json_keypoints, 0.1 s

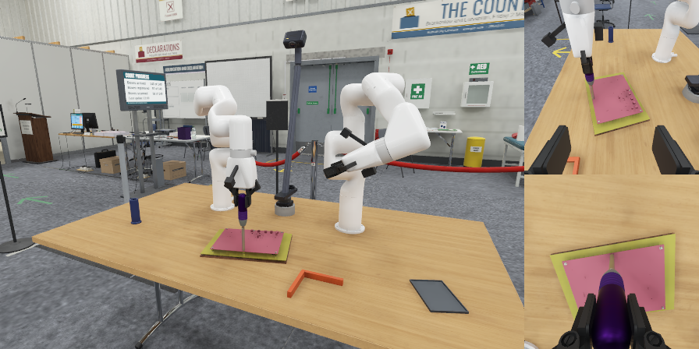R 479 41 216, 2 1 -100, 11 -99 -1, 31. L 399 331 330, 0 -90 -43, -100 0 0, 80. Camera 1371 569 547, -87 -44 -23, -45 89 -1
{"right": {"points": [477.5, 40.2, 336.0, 476.7, 66.7, 216.2, 482.2, 15.6, 215.9]}, "left": {"points": [398.6, 439.3, 382.2, 348.7, 331.0, 330.3, 449.0, 331.1, 330.6]}}

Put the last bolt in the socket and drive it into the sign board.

{"right": {"points": [477.0, 39.5, 332.0, 477.8, 50.9, 212.1, 480.0, 30.9, 211.9]}, "left": {"points": [398.4, 439.2, 382.4, 348.7, 330.8, 330.5, 449.0, 331.2, 330.4]}}
